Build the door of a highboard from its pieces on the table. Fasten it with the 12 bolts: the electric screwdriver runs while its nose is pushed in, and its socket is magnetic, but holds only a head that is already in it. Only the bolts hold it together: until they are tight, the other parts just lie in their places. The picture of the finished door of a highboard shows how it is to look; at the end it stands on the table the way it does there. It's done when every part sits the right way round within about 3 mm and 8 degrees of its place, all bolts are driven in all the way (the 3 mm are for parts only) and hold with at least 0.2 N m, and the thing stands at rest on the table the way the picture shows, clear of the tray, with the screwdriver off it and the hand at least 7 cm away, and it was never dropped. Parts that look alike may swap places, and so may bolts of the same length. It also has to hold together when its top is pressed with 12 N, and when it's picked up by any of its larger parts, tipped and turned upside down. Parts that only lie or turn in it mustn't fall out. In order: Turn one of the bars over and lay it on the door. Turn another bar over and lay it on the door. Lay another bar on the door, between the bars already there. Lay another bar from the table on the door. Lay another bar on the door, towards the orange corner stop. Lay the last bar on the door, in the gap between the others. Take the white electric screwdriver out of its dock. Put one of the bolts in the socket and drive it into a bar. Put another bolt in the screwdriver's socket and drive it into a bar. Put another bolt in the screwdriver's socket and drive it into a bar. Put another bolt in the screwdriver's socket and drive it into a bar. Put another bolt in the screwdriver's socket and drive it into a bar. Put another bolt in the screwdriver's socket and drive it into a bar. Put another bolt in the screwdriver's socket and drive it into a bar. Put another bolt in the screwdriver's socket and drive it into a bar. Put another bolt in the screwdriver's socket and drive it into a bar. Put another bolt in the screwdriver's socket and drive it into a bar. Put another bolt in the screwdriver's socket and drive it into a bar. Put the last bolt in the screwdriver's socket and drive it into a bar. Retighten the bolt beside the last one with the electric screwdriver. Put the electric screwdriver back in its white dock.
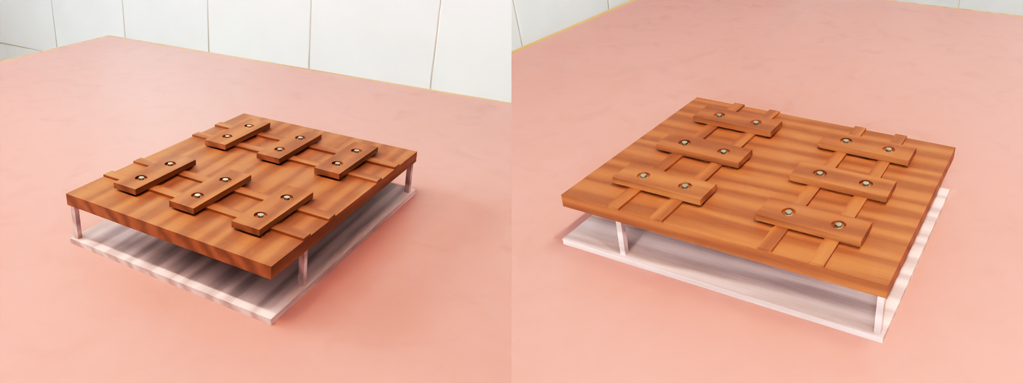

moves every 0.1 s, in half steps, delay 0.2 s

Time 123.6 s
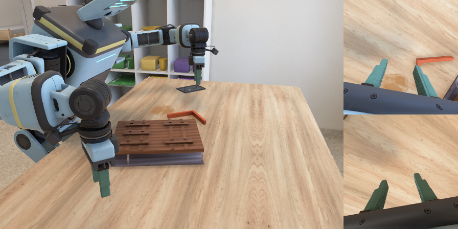C522 R454604388500600501450500586054e379554409 L528597597500600499505499400054e489551666

R450510403500476500500 L498496524
R448518407498478502500
R450516407498478500500
R450516409498476500500
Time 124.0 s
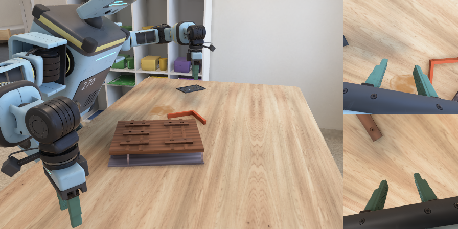C522 R442607367500600501435499576054e378553409 L527597606500600500505500400054e485552670

R453522414498476500500
R458530422498480500500
R470530441500484500500
R480524462500488500500
